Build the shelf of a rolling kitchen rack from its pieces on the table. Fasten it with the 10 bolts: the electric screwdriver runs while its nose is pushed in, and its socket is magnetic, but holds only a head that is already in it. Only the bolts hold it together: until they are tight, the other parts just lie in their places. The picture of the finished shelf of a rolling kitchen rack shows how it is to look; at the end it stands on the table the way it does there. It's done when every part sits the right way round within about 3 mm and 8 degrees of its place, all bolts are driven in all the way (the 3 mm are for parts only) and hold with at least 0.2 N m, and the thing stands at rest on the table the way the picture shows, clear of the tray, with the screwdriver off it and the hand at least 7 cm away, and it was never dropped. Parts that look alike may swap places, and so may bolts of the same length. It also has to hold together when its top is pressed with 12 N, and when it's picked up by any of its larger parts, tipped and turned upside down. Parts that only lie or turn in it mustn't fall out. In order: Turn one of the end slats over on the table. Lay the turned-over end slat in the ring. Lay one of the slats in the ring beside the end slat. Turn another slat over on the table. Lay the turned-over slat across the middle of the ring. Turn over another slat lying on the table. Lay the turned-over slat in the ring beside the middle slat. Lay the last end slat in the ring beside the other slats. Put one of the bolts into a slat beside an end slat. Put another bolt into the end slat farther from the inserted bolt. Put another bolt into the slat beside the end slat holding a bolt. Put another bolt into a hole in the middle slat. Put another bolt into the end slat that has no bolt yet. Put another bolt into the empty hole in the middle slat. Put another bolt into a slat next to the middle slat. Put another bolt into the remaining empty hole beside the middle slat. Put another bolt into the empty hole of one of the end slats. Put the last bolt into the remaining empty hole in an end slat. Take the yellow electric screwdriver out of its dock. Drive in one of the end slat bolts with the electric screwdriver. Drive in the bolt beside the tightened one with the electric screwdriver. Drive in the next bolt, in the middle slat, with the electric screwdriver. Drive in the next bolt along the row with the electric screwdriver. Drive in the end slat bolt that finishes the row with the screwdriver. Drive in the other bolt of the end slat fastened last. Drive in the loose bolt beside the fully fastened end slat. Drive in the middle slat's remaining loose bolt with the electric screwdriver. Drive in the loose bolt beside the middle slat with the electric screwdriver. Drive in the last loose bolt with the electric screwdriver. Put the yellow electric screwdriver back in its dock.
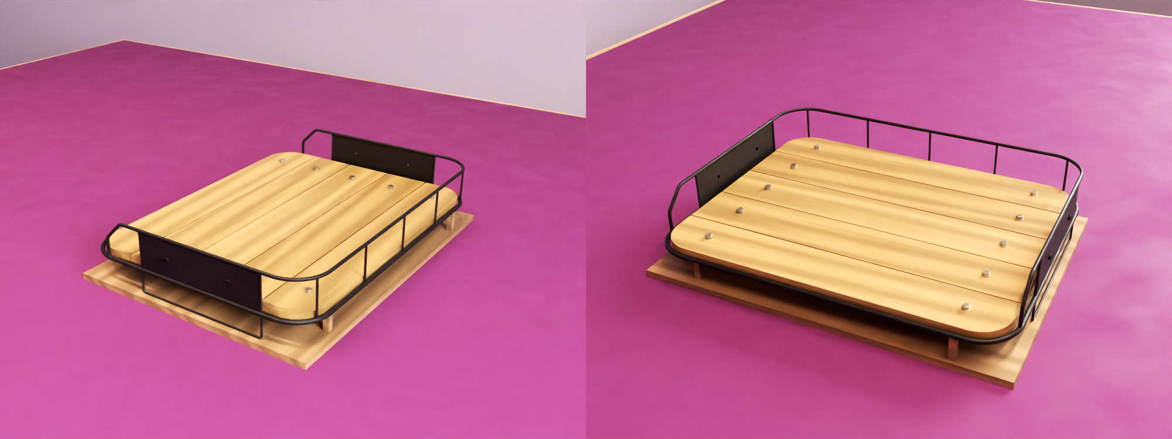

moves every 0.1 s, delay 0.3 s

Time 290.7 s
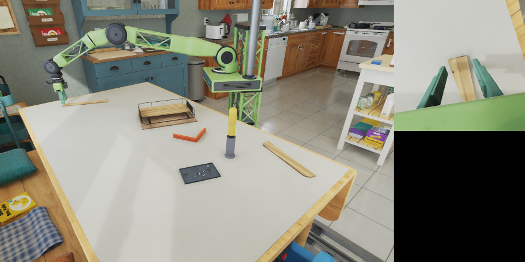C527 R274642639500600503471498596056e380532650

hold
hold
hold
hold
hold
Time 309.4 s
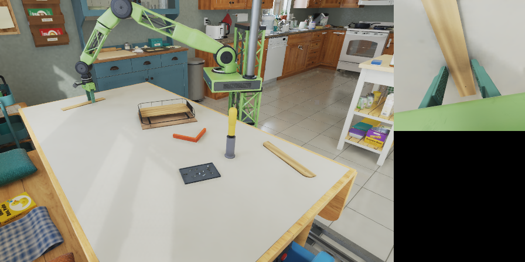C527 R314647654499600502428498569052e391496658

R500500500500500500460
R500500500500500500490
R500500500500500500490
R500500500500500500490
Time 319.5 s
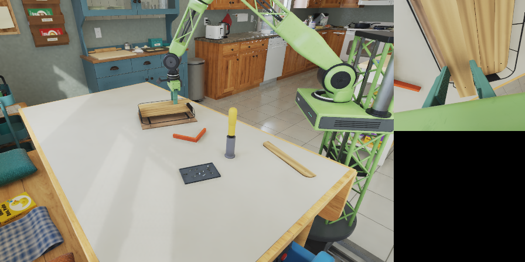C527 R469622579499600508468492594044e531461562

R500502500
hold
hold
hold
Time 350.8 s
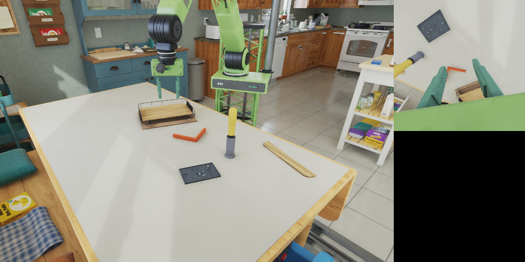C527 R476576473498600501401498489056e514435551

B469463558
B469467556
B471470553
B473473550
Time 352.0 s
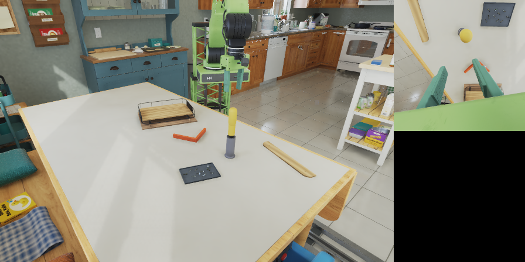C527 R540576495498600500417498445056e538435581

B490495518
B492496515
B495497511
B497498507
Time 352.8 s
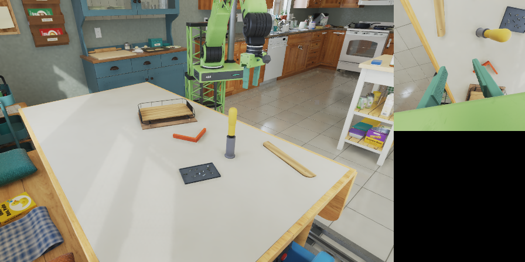C527 R558576505498600500424498435056e546435591

hold
hold
hold
hold
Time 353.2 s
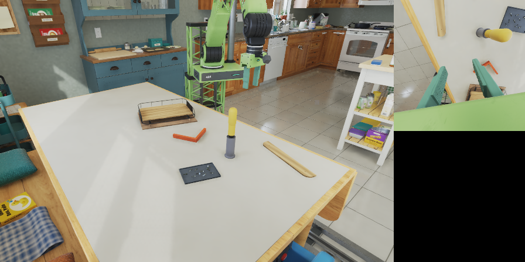C527 R558576505498600500424498435056e546435591

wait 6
R502503499
R505510498500501500500
R510519495500503500500
R517530491500504500500
R521538488500505500500
R523541487500505500500
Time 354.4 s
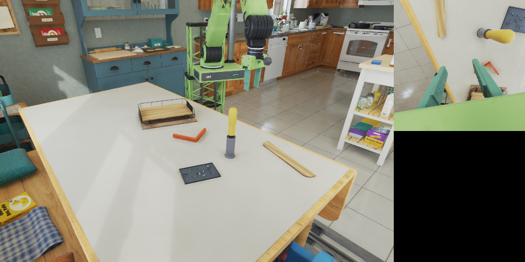C527 R560579504498600500423498436056e547436589

R523540487499505500500
R523540487500505500500
R523541487500506500500
R522541486499506499500
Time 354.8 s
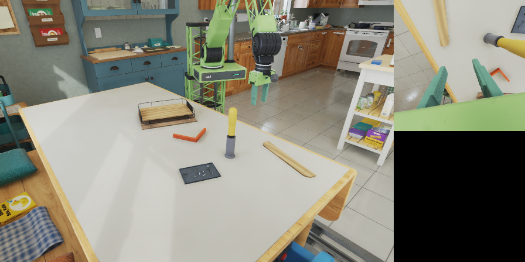C527 R570597498498600500418498443056e555449577

R523542487499505499500
R524543488500505500500
R524544488500505500500
R523542488499505500500
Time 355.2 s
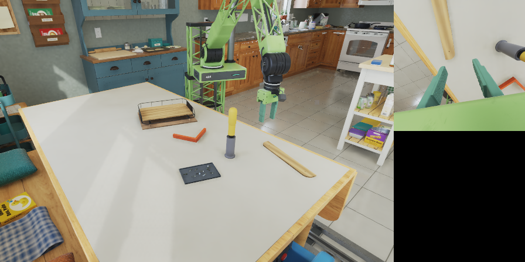C527 R580615493498600500414498450056e562464566

R520539489499505500500
R516534491500504500500
R510527494500502499500
R505517497499501499500
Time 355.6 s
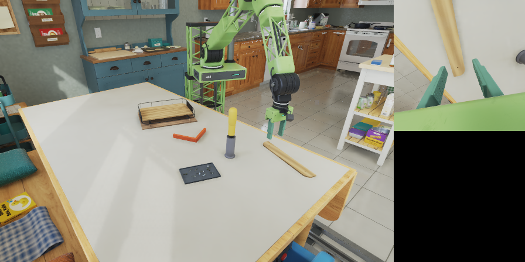C527 R589631488498600500410498456056e569476559

R501509499
R500504500
hold
hold
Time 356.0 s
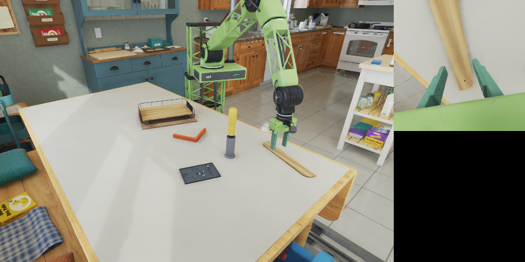C527 R593642486499600500409499459056e573486554

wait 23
R500500500500500500496
R500502500
R499504500500501500500
R499507500
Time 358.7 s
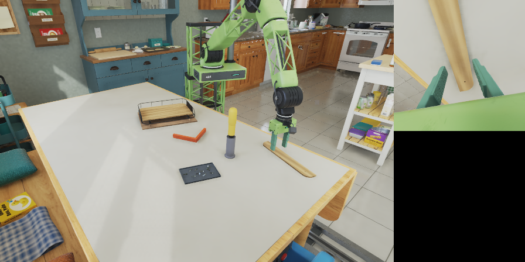C527 R593642486499600500409499459056e573487554

R499509501500501500500
R500509501
R500507500
R500505500
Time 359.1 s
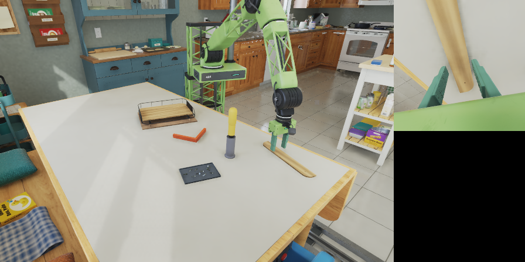C527 R593644486499600500409499459052e573488553

R500503500
R500502500
R500501500500500500460
R500500500500500500460
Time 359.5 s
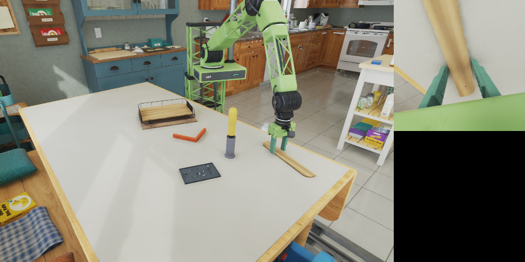C527 R593647486499600500408499460052e573490552

R500499500500500500460
R500500500500500500490
R500500500500500500490
R500500500500500500490
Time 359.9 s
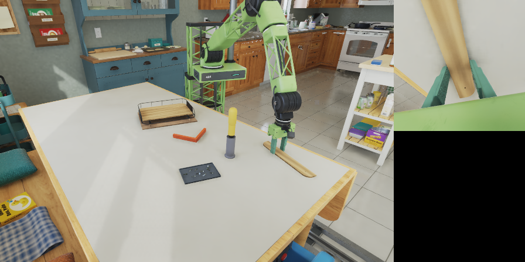C527 R593648486499600500408499460044e573490552

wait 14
R500498500
R500496500
R500491501
R500483500
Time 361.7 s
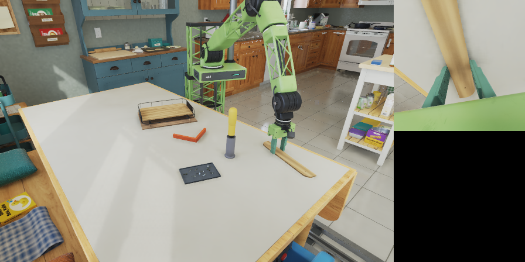C527 R593648486499600500408499460044e573490552

R500474500
R500469500
R500470500
R500477500
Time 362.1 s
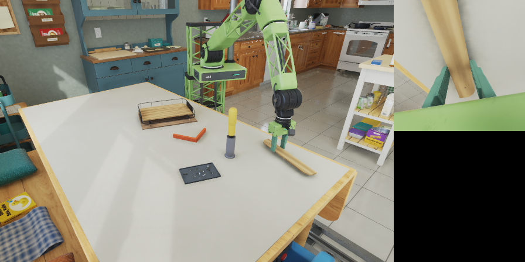C527 R593642486499600500408499460044e572485555

R501482500
R501482500
R500474500
R500463499
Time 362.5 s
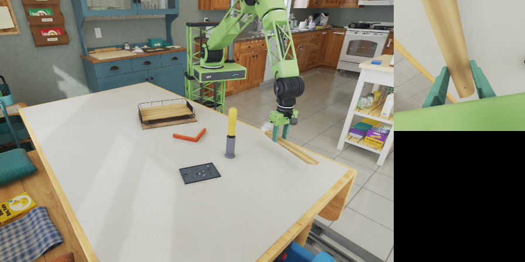C527 R592631486499600500408499460044e571478559

R500455500
R500453501
R500453501
R501451500
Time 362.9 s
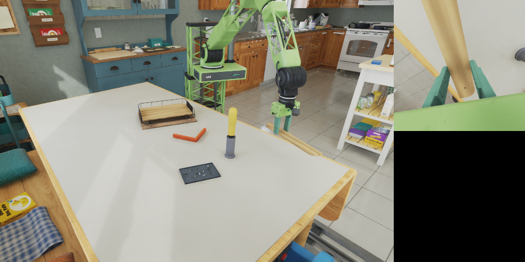C527 R593620486499600500408498460044e570472562

R500452499
R499452499
R499453499
R501454500
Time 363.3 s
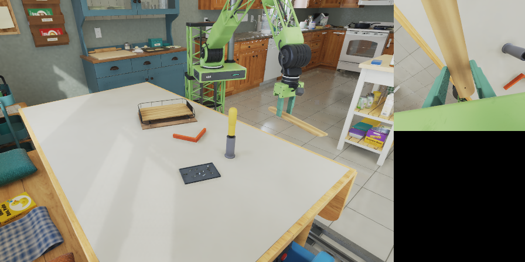C527 R593599487498600499408498460044e568460571

R501461500
R500472501
R500484500
R500493500
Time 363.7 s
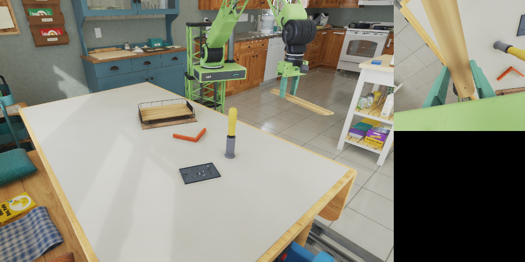C527 R592578486498600499408498460044e565450579

hold
hold
hold
hold
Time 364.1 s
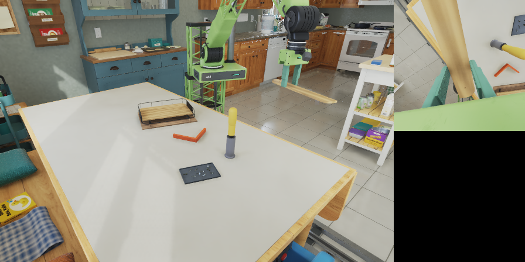C527 R592570487498600500408498460044e565447582

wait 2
B499500499
B491496490
B478490476
B465484461
B455478450
B451473444
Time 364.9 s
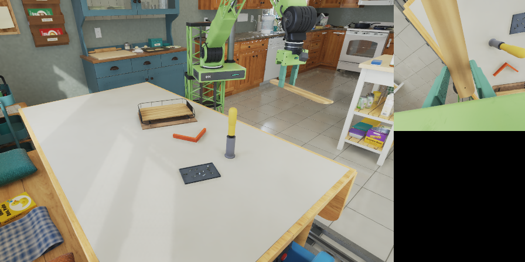C527 R587570487498600500408498462044e562447582

B451471443
B456472447
B466475457
B478483471
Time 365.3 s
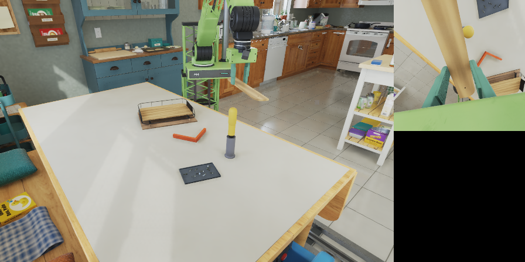C527 R536570497498600500403498477044e530447594

B490492486
hold
hold
hold
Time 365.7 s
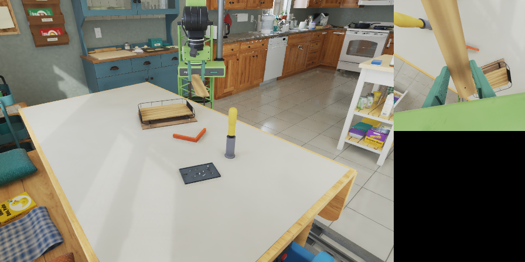C527 R498570509499600500401499488044e500447607

hold
hold
hold
hold
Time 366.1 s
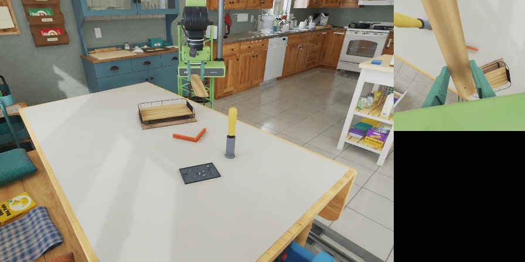C527 R499570508498600500401498488044e499447607

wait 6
R499501501500499500500
R496503504500496500500
R492506508500493500500
R488511512500489501500
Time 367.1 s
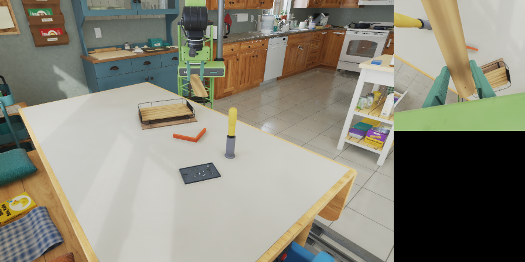C527 R499570508498600500401498488044e499447608

R485515515501485501500
R483517517501483501500
R482518517501483500500
R483517517501483500500
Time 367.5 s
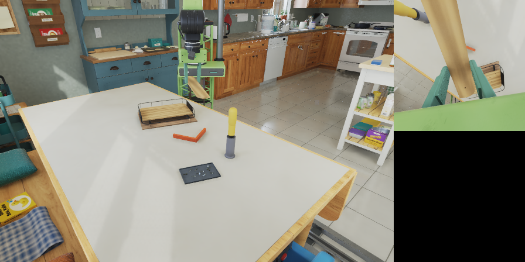C527 R495574512497600500403498474044e497446608

R482518517501483501500
R482517518501483501500
R482516518501483500500
R483516518501483500500
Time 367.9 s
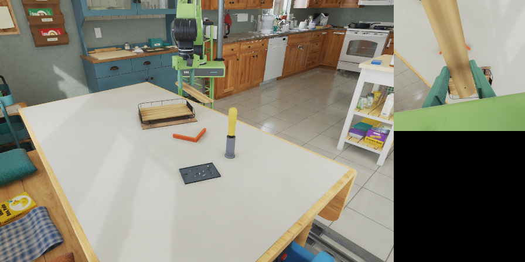C527 R487582520497600501413498450044e493446609

R482517518501483500500
R482517518502483500500
R482516518502483500500
R483517518501483500500
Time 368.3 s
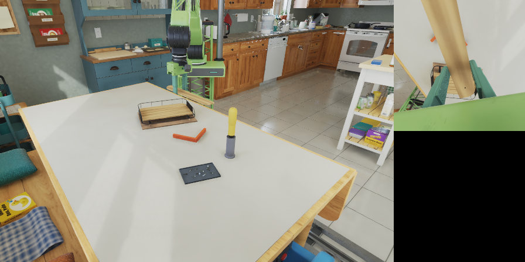C527 R478590529496600502432499427044e488446609

R483517518501483500500
R483517517501483499500
R483516518501484499500
R483515518501484499500
